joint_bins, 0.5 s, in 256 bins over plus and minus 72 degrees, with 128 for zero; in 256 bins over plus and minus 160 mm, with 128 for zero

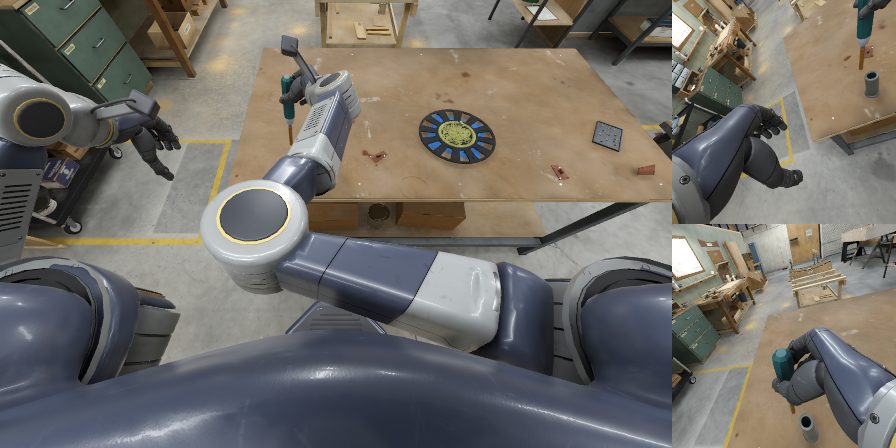R joints -67 91 99 79 -32 -40 -12, 637 128 1076, 29 74 -60, 95 -29 9, 17, tips 14 29 124, 21 60 125, 4 64 124, -14 59 122, -27 58 109. L joints 81 75 -61 120 64 -95 38, 420 344 1082, 0 0 -100, -98 -20 0, 66, tips 15 -6 125, 21 -87 126, 4 -88 125, -12 -88 122, -28 -90 109. Torso joints 597. Base. Head 0 64. Camera 96 3 1438, 44 0 -90, 0 -100 0

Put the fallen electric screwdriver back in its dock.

128 128 128 128 128 128 128 6 128 128 128 128 128 128 128 128 128 128 128 128 128 128 128 128 128 128 128 128 128 128 177 128 128 128 128 128 128 128 128 128 128 128 128 128 128 128 128 128 128 128 128 128
